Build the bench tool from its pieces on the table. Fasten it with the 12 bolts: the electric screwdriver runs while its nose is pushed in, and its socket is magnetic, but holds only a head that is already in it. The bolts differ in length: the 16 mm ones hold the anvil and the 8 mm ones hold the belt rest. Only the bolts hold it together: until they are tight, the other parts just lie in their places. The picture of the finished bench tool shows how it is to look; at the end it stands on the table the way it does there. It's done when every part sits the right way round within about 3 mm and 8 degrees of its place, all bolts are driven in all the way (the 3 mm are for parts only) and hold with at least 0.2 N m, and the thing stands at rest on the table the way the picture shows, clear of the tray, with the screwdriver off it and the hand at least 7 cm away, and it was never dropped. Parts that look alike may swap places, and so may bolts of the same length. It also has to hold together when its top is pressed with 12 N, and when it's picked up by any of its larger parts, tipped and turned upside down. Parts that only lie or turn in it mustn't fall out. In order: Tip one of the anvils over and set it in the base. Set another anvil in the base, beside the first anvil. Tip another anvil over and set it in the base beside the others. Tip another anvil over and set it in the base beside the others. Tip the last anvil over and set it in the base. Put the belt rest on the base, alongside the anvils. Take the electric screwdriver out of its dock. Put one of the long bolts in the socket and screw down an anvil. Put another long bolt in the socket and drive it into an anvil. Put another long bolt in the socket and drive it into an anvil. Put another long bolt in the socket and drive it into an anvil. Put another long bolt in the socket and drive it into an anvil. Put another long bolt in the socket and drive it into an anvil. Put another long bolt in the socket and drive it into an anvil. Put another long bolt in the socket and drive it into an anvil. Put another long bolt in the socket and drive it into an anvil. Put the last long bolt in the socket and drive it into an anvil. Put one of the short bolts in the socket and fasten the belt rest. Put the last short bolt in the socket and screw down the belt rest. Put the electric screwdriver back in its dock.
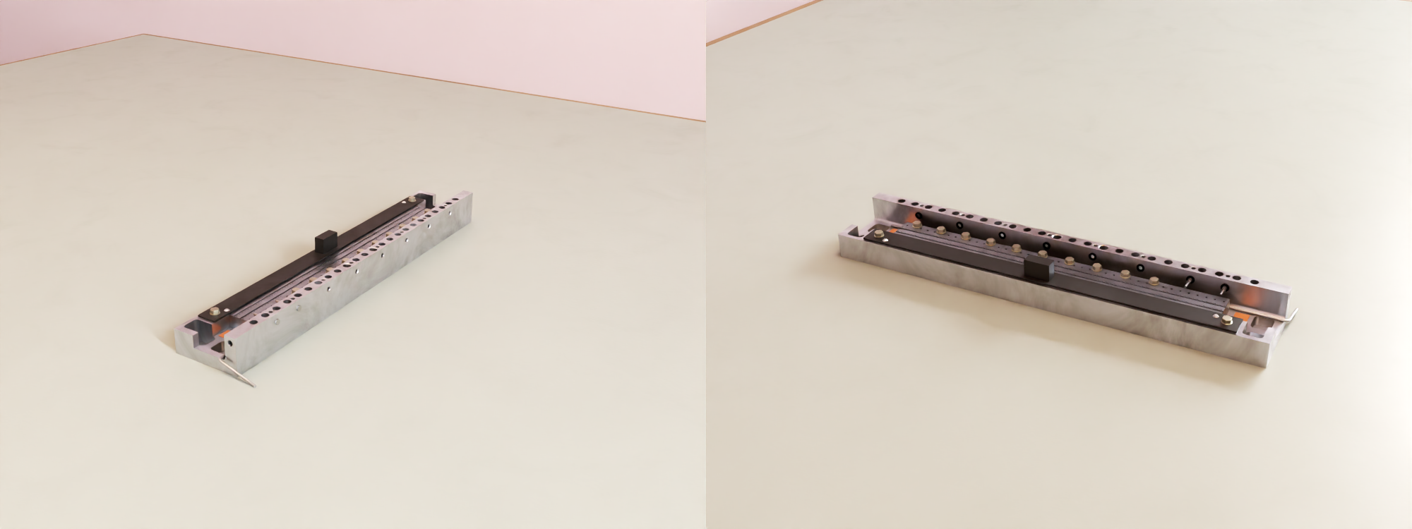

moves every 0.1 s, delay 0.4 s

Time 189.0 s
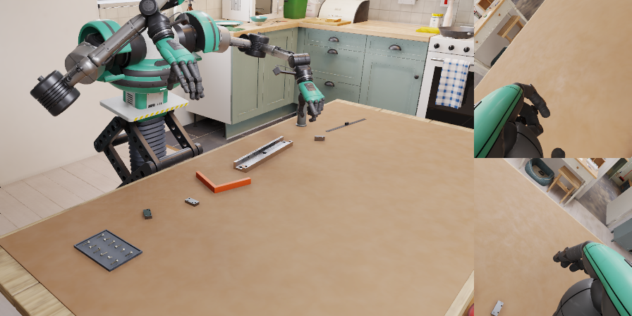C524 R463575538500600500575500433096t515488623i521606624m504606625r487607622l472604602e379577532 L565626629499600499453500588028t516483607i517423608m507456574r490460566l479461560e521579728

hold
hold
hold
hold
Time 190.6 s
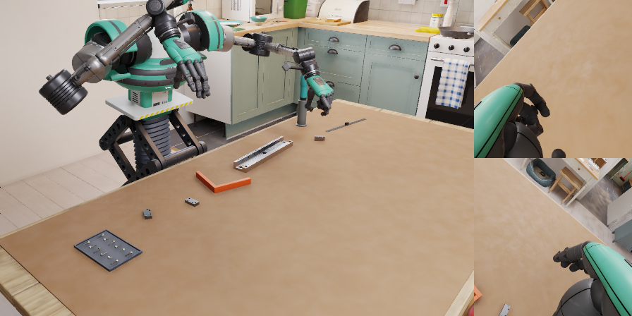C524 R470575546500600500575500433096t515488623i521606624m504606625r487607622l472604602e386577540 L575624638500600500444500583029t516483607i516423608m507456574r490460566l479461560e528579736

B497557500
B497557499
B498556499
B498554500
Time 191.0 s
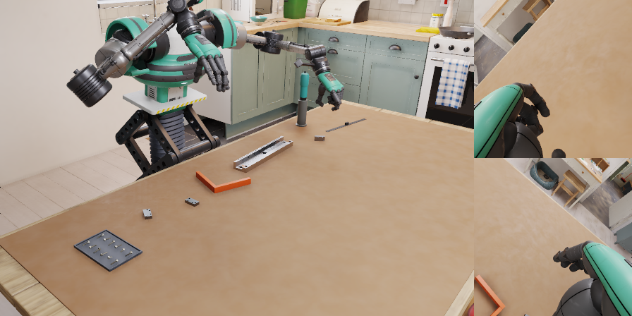C524 R486575565500600500575500433096t515488623i521606624m504606625r487607622l472604602e400577557 L591624657500600500444500583029t516483607i516423608m507456574r490460566l479461560e542579752

B498549500
B498544500
B499537500
B499530499
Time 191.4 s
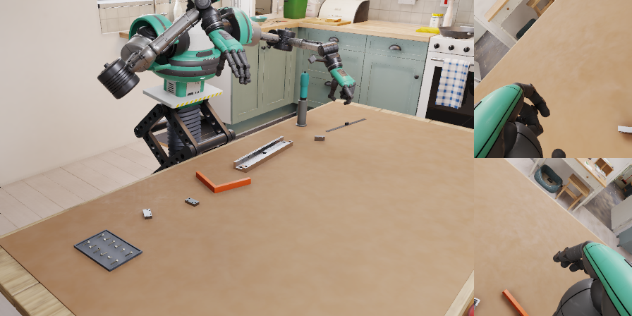C524 R501575584500600500574500433096t515488623i521606624m504606625r487607622l472604602e415577576 L606624676500600500444500583029t516483607i516423608m507456574r490460566l479461560e557579771

B499521499
B499512500
hold
hold
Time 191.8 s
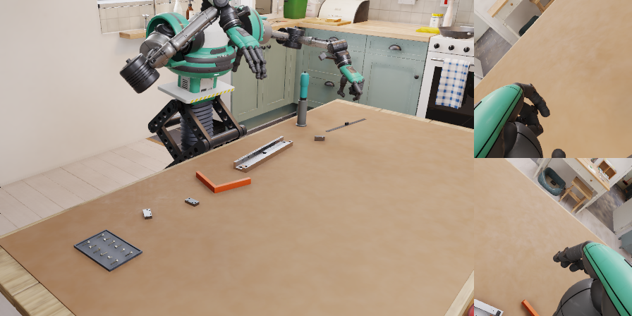C524 R510575595500600499574500433096t515488623i521606624m504606625r487607622l472604602e425577589 L615624686500600499444500583029t516483607i516423608m507456574r490460566l479461560e568579784

hold
hold
hold
hold
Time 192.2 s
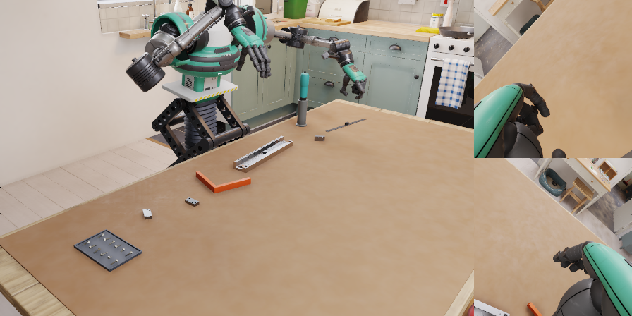C524 R511575597500600500574500433096t515488623i521606624m504606625r487607622l472604602e427577591 L617624688500600500444500583029t516483607i516423608m507456574r490460566l479461560e570579786

hold
hold
hold
hold
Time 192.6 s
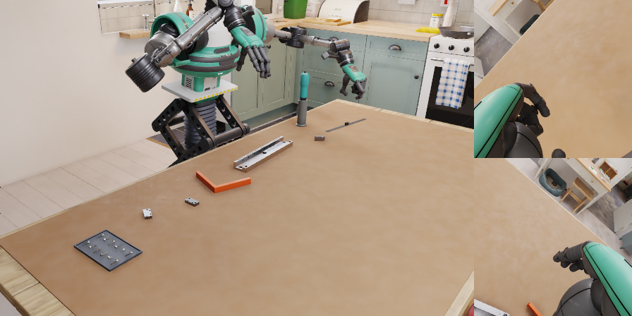C524 R511575597500600500574500433096t515488623i521606624m504606625r487607622l472604602e427577591 L617624688500600500444500583029t516483607i516423608m507456574r490460566l479461560e570579786

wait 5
R501501502502500500500
R502503505504500499500
R503505508507499498500e495500501
R504507512511499497500
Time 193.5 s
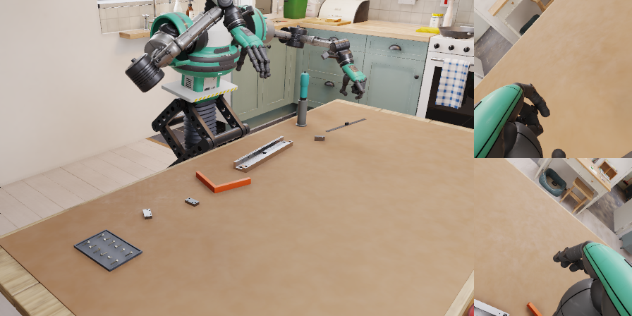C524 R511575597500600500574500433096t515488623i521606624m504606625r487607622l472604602e427577591 L617624688500600500444500583029t516483607i516423608m507456574r490460566l479461560e570579786

R504508515514500497500e492500501
R505508519517501496500e491499501
R506507523521501496500e490499502
R506506526525502496500e489500503
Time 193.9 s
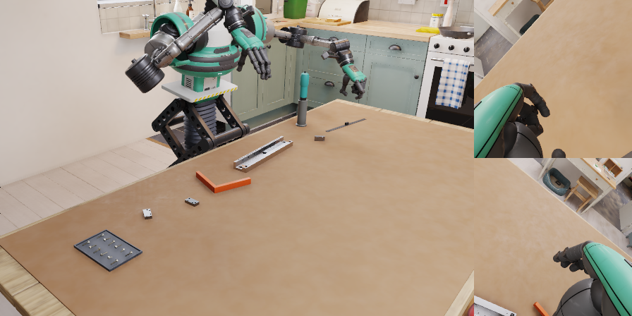C524 R512577600502600508575504434096t515488623i521606624m504606625r487607622l472604602e426577592 L617624688500600500444500583029t516483607i516423608m507456574r490460566l479461560e570579786

R505503528529504496500e487500503
R504499530533506496500e486500503
R505494530536508497500e485499504
R505488528540510499500e485498504
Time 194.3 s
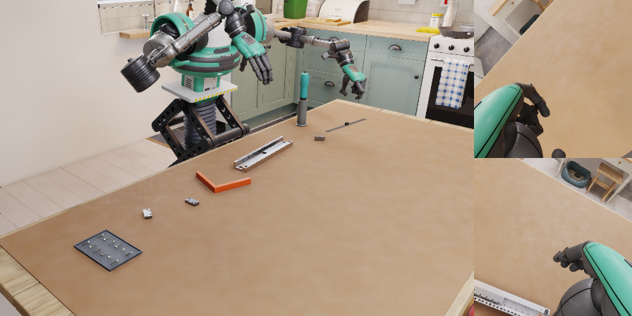C524 R515580610507593535575518436096t515488623i521606624m504606625r487607622l472604602e422577592 L617624688500600500444500583029t516483607i516423608m507456574r490460566l479461560e570578786

R505481525543513500500e484497505
R507475519547515502500e484497505
R508469511550517504500
R510466500552519506500e483495506
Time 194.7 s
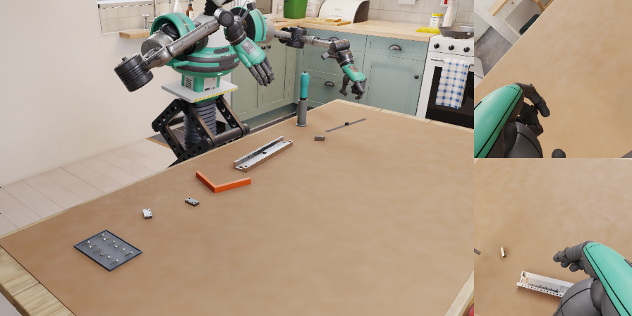C524 R518578624517565574570545445096t515488623i521606624m504606625r487607622l472604602e416577594 L617624688500600500444500583029t516483607i516423608m507456574r490460566l479461560e570579786

R512465487554521508500
R513466473557522510500e483492507
R513471461559522512500
R512479449560523513500
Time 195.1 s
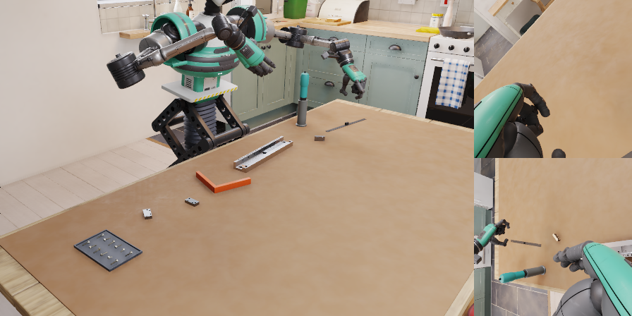C524 R521565632536504593557578475096t515488623i521606624m504606625r487607622l472604602e409575596 L617624688500600500444500583029t516483607i516423608m507456574r490460566l479461560e570579786

R510490439561524514500
R507502431561524515500
R502514427561524514500
R496526428561525513500
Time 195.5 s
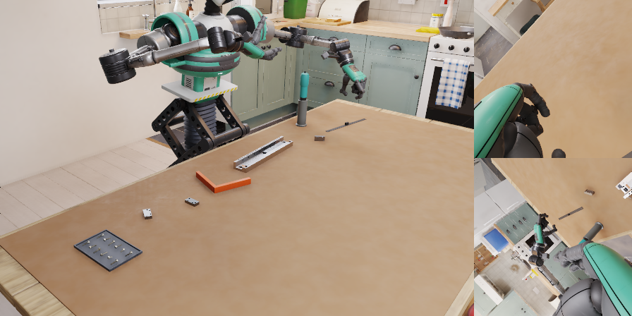C524 R529548615570443543543582538096t515488623i521606624m504606625r487607622l472604602e402572599 L617624688500600500444500583029t516483607i516423608m507456574r490460566l479461560e570579786

R489538431560525513500
R482547437558526512500
R476553446556526511500
R471557456554526511500
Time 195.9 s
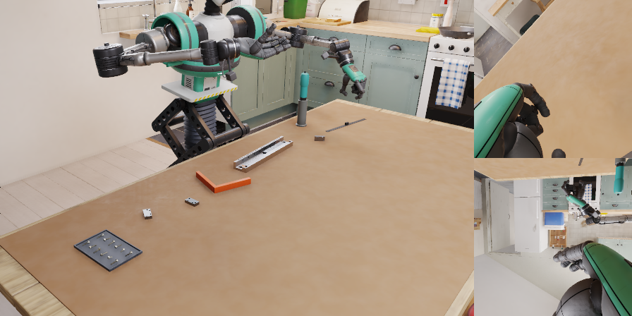C524 R531554581583458463552535578096t515488623i521606624m504606625r487607622l472604602e396567602 L617624688500600500444500583029t516483607i516423608m507456574r490460566l479461560e570579786

R467557466551526510500
R464556476548527508500
R463552485545526508500
R464547494541525507500
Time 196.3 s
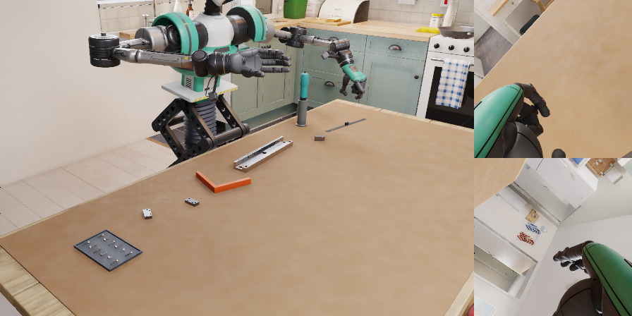C524 R522575558566514426575488565096t515488623i521606624m504606625r487607622l472604602e393560604 L617624688500600500444500583029t516483607i516423608m507456574r490460566l479461560e570579786

R465543501537524507500
R467535505533522507500
R471530509529520506500e500489503
R475524511525518505500
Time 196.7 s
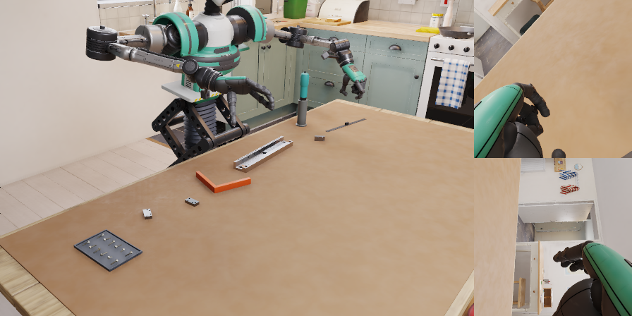C524 R503604549529576442595470508096t515488623i521606624m504606625r487607622l472604602e391555606 L617624688500600500444500583029t516483607i516423608m507456574r490460566l479461560e570579786

R479520512522516505500
R482513510518513504500
R485511509514510504500
R489508507510508503500
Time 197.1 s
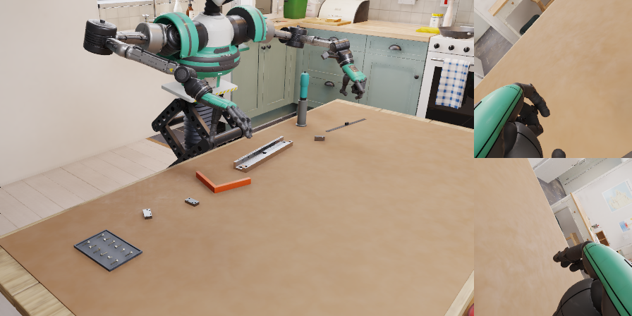C524 R489619554508597476593484467096t515488623i521606624m504606625r487607622l472604602e390551608 L617625688500600500444500583029t516483607i516423608m507456574r490460566l479461560e570579786

R494504505507505502500
R498502503
hold
R500500500
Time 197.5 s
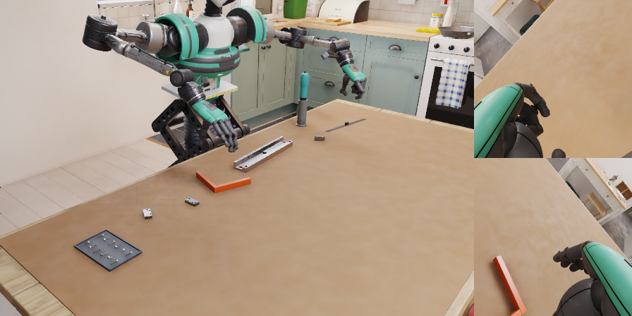C524 R483623558501600495587497451096t515488623i521606624m504606625r487607622l472604602e390549608 L617624688500600500444500583029t516483607i516423608m507456574r490460566l479461560e570579786

hold
hold
hold
hold
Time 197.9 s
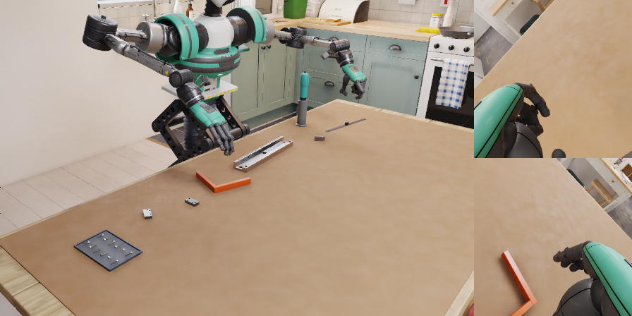C524 R482624559499600500586500449096t515488623i521606624m504606625r487607622l472604602e390549608 L617624688500600500444500583029t516483607i516423608m507456574r490460566l479461560e570579786

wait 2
Ri499500500m500495500r500499500
Ri497500500m500471496r500482501l500494503
Ri496500500m501447477r501452490l503467507
Ri496500500m502449460r502439461l507441489
Ri497500500m502472457r502459450l507445459
Rm501491473r501485464l502473455
Rm500499490r501498483l500496472
Rm500499497l501501493
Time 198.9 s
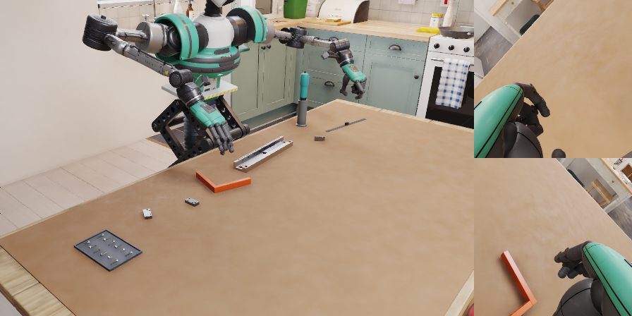C524 R482624559500600500586500449076t515488623i517605624m505553601r488555607l476566607e390549608 L617624688500600500444500583029t516483607i516423608m507456574r490460566l479461560e570579786

Rr500500495l501500498
Rr500500498l501500498
hold
Rr500500499
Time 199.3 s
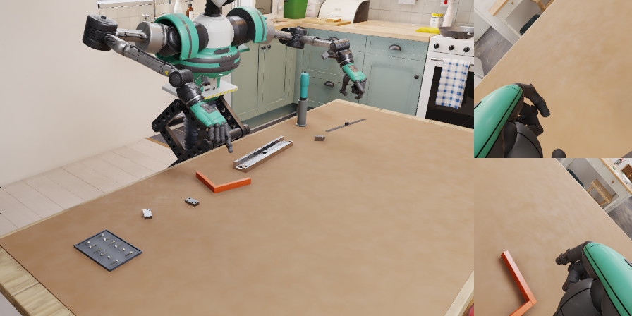C524 R482624559499600500586500449071t515488623i515604624m506544575r490540569l478538562e390549608 L617624688500600500444500583029t516483607i516423608m507456574r490460566l479461560e570579786

Rl500501499
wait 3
R504500504501500500500t500505501i500495501
R511502510502499499500t500511501i500489501
R519505519503497499500t500512501i500488500
R528506528504496499500t500511499i500492498
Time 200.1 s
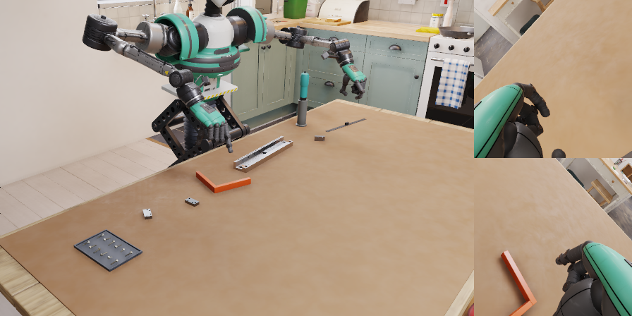C524 R482624559499600500586500449071t515488623i515604624m506543574r490540566l479539560e390549608 L617624688500600500444500583029t516483607i516423608m507456574r490460566l479461560e570579786

R533506533505496498500t500510494i500492490
R533507535505496498500t500512486i500489483
R532508534505495498500t501511484i501491485
R533509534506495498500t500504491i500497492
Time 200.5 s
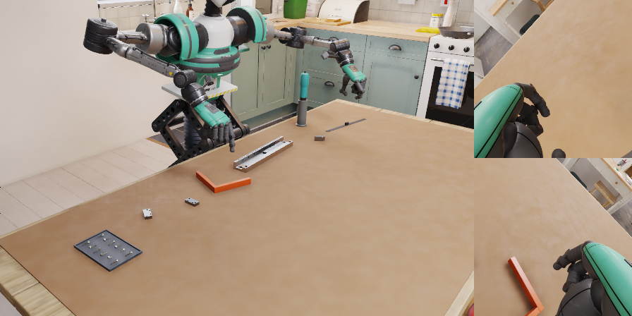C524 R490626567501600504588501452050t515501624i515590625m506543574r490540566l479539560e392556606 L617624688500600500444500583029t516483607i516423608m507456574r490460566l479461560e570579786

R533509533506495498500t500502497i500499500
R532509533505495498500t500507498i501494499m500500498r500501498l500500498
R533508534505495498500t501512496i502489496m500500497r500500497
R535507535505496498500t501513496i502489495m500500497r500500497l501500497
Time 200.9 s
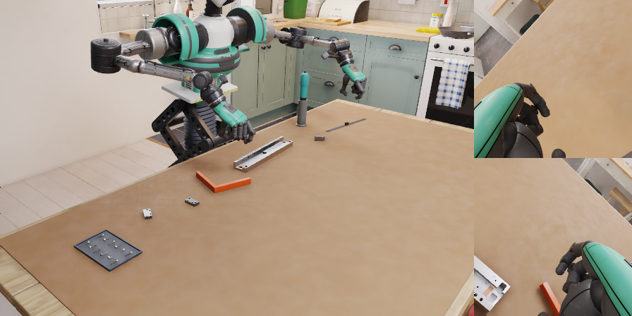C524 R502629580503599511590502457031t516515610i516578608m506543574r490540566l479539560e398574602 L617624688500600500444500583029t516483607i516423608m507456574r490460566l479461560e570579786

R535507535505496498500t500495500i499506501m500500502r500500502l500500501
R533507535506495498500r500500502
R532508534506495498500r500500502
R533508533505495498500r500500501
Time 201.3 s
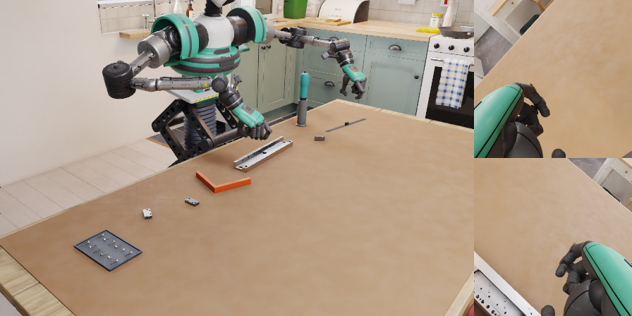C524 R517633595504598520593503464018t517524606i517569605m506543572r490540563l479539558e409591601 L617624688500600500444500583029t516483607i516423608m507456574r490460566l479461560e570579786

R533509532505496498500
R532509531505496498500l501500501
R532509531505495498500
R533508531505495498500
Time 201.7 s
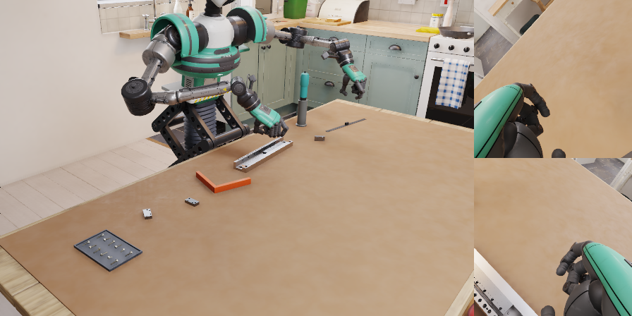C524 R532636611505596528596504471028t516517607i516577607m506543574r490540565l478539559e424603602 L617624688500600500444500583029t516483607i516423608m507456574r490460566l479461560e570579786

R533508532506496498500e532510513
R533507533506496498500
R534506534505496497500
R535508536505496497500
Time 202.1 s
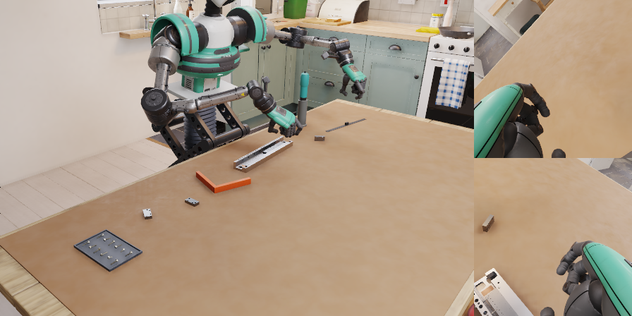C524 R546640625504593536598504479029t516517607i516577607m506543574r490540566l479539560e439611606 L617624688500600500444500583029t516483607i516423608m507456574r490460566l479461560e570579786

R536507535505496498500
R535507533505495498500
R534507532505496498500
R533509531505496497500
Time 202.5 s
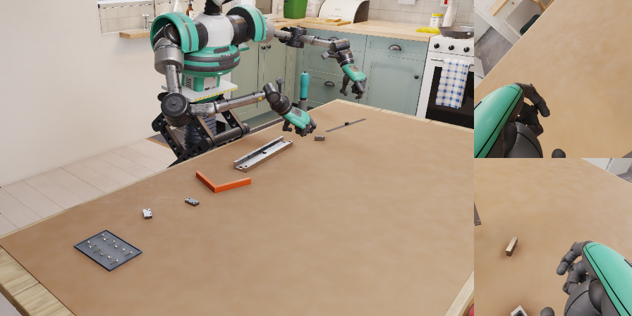C524 R561644640504590544599503485029t516517607i516577607m506543574r490540566l479539560e453615613 L617624688500600500444500583029t516483607i516423608m507456574r490460566l479461560e570579786

R526513525504497498500
R515516513502499499500
R505514504
R500508501
